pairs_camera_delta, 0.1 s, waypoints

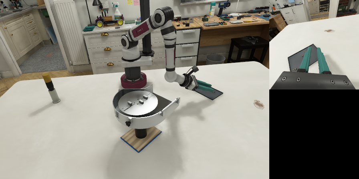R 405 -9 943, 93 23 30, 3 73 -68, 21. Camera 613, -9 -83 -56

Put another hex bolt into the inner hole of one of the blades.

position x=+20 y=+3 z=+22 rotation rx=-8.4 ry=-5.4 rz=-8.7
